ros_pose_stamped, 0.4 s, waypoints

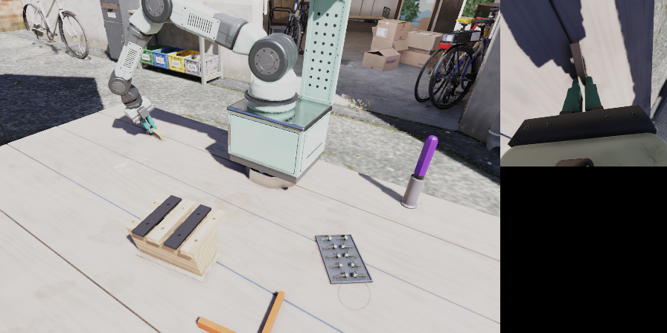R 49 -546 34, -38 10 -92, -89 23 39, 11. Camera 817 419 596, -71 -45 -53, -55 84 2
pose: {position: {x: 0.0488, y: -0.5457, z: 0.0341}, orientation: {x: 0.598, y: -0.776, z: -0.157, w: 0.123}}
gripper: {position: 0.0115}

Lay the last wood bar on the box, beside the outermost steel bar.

pose: {position: {x: 0.0552, y: -0.5470, z: 0.0313}, orientation: {x: 0.583, y: -0.757, z: -0.234, w: 0.183}}
gripper: {position: 0.0265}
